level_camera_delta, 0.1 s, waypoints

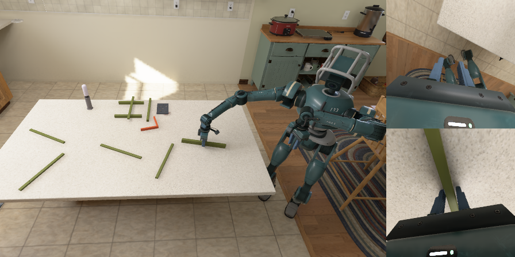R 132 1135 1209, 0 100 0, -15 0 -99, 26. L 591 868 942, 0 100 0, -27 0 96, 34. Base. Camera 1150, 3 64 77, 100 -5 0

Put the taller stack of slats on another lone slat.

R500500500500500500474 L501500499500500500500 B500500500
